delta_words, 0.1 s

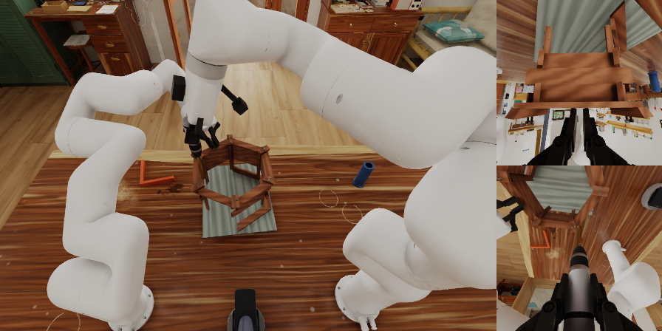R -129 376 420, -33 94 -8, 23 -1 -97, 30. L -128 603 612, 50 55 -68, 81 -1 59, 10. Camera 804, 0 77 64, 100 0 0

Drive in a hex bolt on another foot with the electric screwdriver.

R left 20 down 13 away 8 cw 1 close 29 L left 1 down 7 near 1 tipaway 0 open 1
